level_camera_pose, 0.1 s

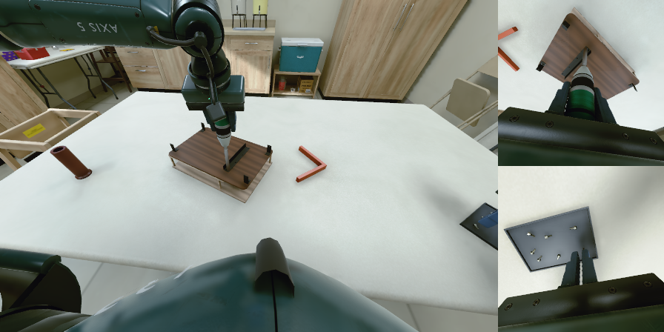R 615 400 201, 0 100 0, -90 0 -44, 6. L -63 218 358, 2 94 34, -100 0 4, 37. Base. Head 6 45. Camera 436, 0 71 71, 100 0 0
R654600300500600500410500456006 L484554340502594534400500504037 B500500500 E500500

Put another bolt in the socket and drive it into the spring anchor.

R654600300500600500410500457008 L484553340502594534400500504000 E501501
